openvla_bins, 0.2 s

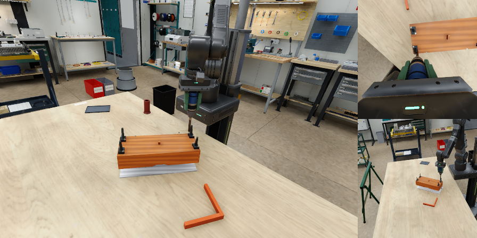R 52 -49 725, -6 88 47, -98 3 -19, 36. Base. Camera 552, 7 -88 -48

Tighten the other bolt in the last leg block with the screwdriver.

129 131 129 128 128 128 61 128 128 128
